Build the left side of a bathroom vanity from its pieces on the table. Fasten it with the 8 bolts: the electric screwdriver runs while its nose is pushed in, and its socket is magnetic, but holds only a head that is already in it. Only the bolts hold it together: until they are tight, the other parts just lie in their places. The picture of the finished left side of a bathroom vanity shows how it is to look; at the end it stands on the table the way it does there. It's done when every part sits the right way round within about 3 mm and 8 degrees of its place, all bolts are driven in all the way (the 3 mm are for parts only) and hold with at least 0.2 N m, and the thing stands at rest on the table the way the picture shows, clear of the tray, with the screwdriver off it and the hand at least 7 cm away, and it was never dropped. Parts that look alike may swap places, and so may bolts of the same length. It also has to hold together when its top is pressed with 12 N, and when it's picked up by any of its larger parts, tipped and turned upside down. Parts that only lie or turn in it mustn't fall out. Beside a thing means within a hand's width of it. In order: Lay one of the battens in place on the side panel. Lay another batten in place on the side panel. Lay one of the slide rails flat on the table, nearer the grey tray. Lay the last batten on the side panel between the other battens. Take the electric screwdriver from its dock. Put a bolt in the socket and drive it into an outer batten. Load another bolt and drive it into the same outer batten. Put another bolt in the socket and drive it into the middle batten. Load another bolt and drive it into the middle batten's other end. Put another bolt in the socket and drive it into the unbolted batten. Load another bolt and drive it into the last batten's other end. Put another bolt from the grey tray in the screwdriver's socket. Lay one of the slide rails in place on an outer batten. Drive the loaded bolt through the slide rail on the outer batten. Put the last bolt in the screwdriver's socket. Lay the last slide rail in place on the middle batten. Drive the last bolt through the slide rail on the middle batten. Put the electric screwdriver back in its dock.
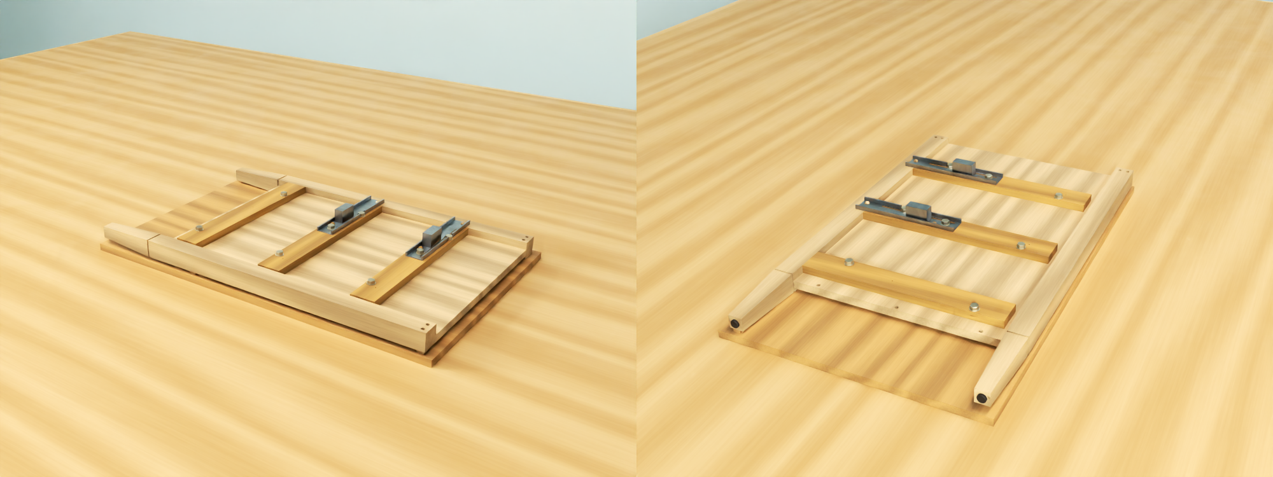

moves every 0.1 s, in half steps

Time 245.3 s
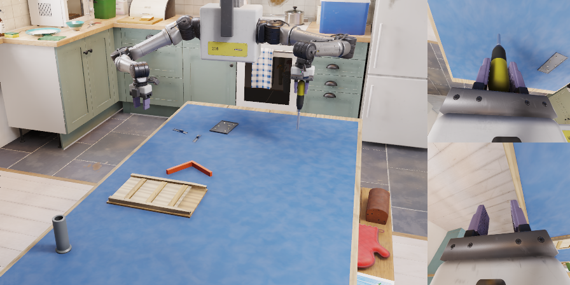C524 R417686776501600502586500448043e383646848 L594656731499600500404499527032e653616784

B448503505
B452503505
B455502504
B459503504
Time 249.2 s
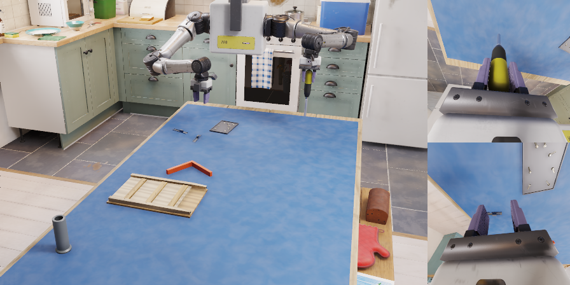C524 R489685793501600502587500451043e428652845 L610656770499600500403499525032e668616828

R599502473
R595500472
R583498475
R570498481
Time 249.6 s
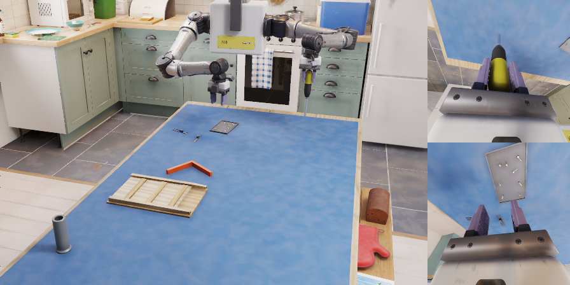C524 R510686788501600502587500451043e445652835 L610656770499600500403499525032e668616828

R550500485
R533500490e531504491
R515500496
hold
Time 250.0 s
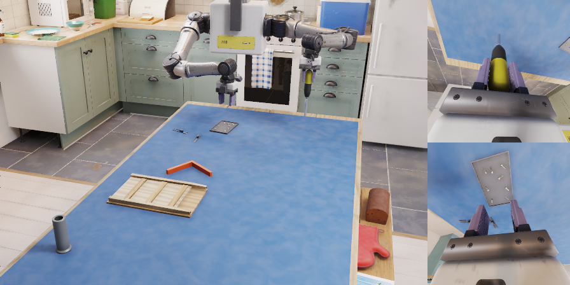C524 R518686785501600502587500451043e452652832 L610656770499600500403499525032e668616828

hold
hold
hold
hold
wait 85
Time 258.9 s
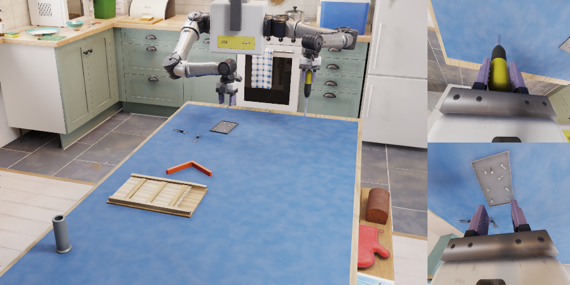C524 R518686785501600502587500451043e452652832 L610656770499600500403499525032e668616828

R501502497500504500469
R501504497500512500500
R499506498500524500500
R498510496500540500500e499498498
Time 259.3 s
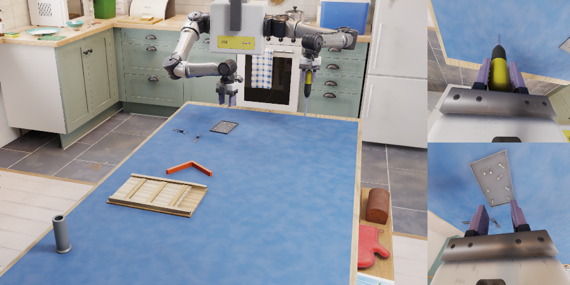C524 R518686785501600502582500442038e453653832 L610656770499600500403499525032e668616828

R499512492500550500500
R496512491500556500500
R499516492500558500500
R499516494501558502500
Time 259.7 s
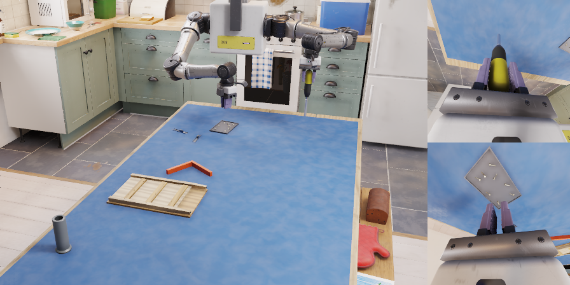C524 R517690783502600501552500414012e453654833 L610656770499600500403499525032e668616828

R499514492503558501500
R496514491501558502500
R497516493501558502500
R499514492500560500500
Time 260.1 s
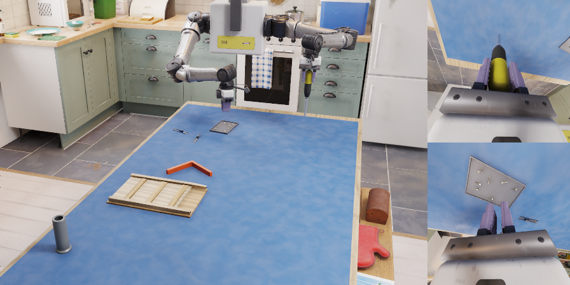C524 R517693781501600502510502400012e456657834 L610656770499600500403499525032e668616828

R499514492500558500500
R499514492501558502500
R499514492501558502500
R499514492501558502500e504502500
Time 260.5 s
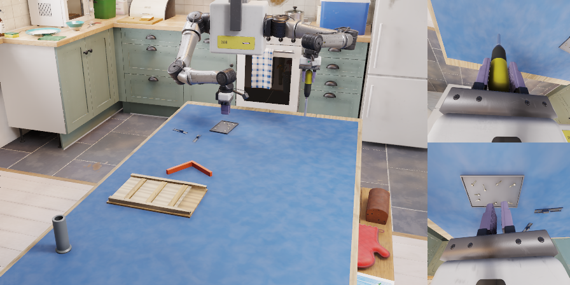C524 R517695779501600502471502404012e459661835 L610656770499600500403499525032e668616828

R497516493499558503500
R497514493499558503500
R498516494501560502500
R499514492502560504500
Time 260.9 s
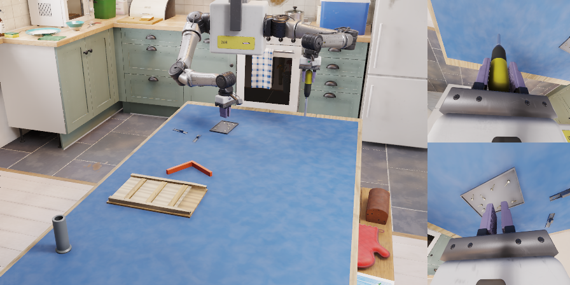C524 R516699777500600502428502430012e460662836 L610656770499600500403499525032e668616828

R498514490502558504500
R499514492501558502500e507504501
R497514493499554503500e501496497
R497512493499546503500
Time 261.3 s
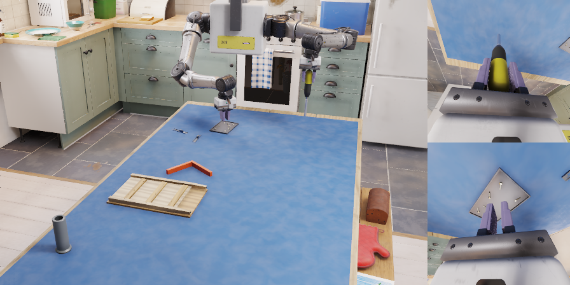C524 R515703775499600503405500467012e462663836 L610656770499600500403499525032e668616828

R499510494501536502500
R501506497501526502500
R499502498500514500500
R499502498500506500500
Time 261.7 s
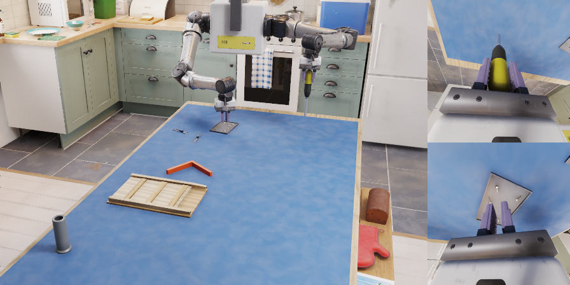C524 R515704775499600504401499487012e464664836 L610656770499600500403499525032e668616828

hold
hold
R500498500
hold
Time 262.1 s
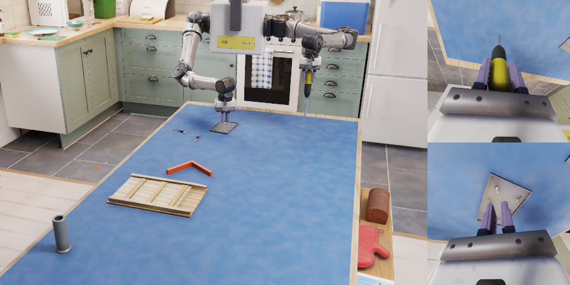C524 R515704774499600504401499488012e464664836 L610656770499600500403499525032e668616828

hold
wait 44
R500508500
R500524500
R500538500
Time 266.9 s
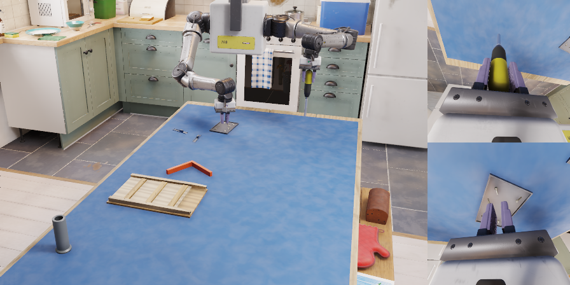C524 R515705774499600504401499488012e464664837 L610656770499600500403499525032e668616828

R500544500500498500500
R500542500
R499532498
R499518498
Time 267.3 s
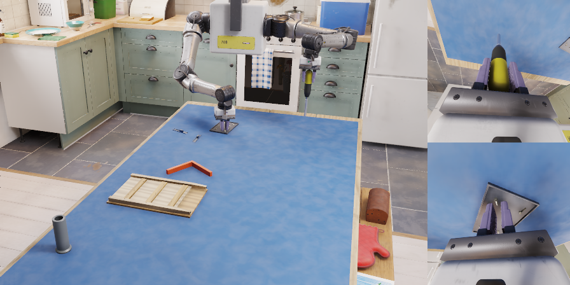C524 R514715774499600504401499487012e466667838 L610656770499600500403499525032e668616828

R502508499
hold
hold
hold
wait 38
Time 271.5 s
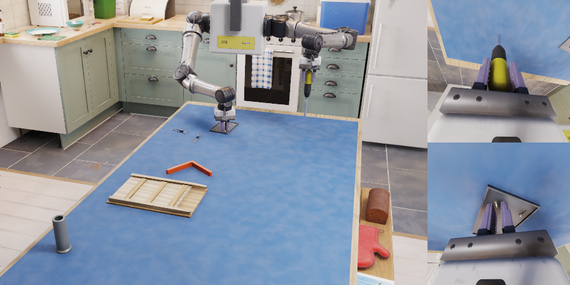C524 R514716774499600504401499487012e466667838 L610656770499600500403499525032e668616828

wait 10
R500502500500500500488
hold
hold
hold
hold
hold
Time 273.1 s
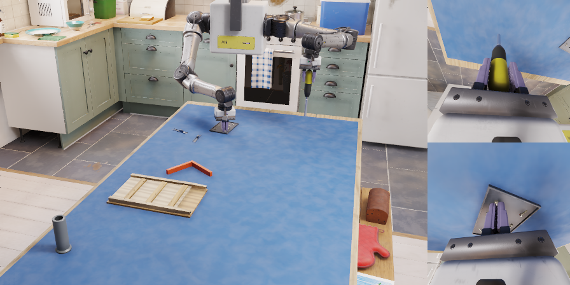C524 R515716774499600503401499487001e466667838 L610656770499600500403499525032e668616828

R498494501 L491498499
R500480500 L478494501
R495468498494494492500 L454490500
R482466494486484478500 L426488499
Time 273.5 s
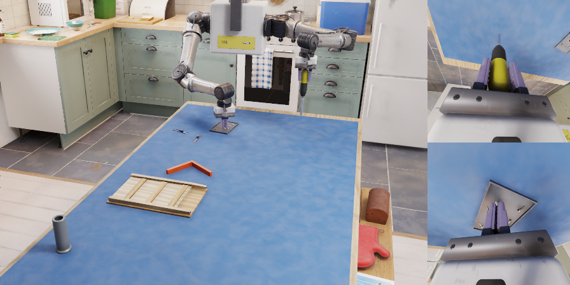C524 R514712774501600502401501486001e463666838 L605655770499600500403499525032e666616825

R470474496480476467500 L405486502
R466480497475472463500 L396482501
R468482496471472462500e433526551 L395480499
R467480494469472463500 L395482499
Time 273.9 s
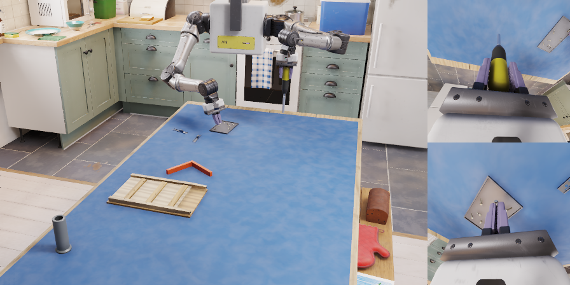C524 R507706773531594484411523461001e448670846 L580651770499600501403499525032e653617813

R463480496465472463500 L393484500e424494444
R461478495463472464500 L391484499
R463480496462474466500 L393482500
R465480495458478468500 L394482502
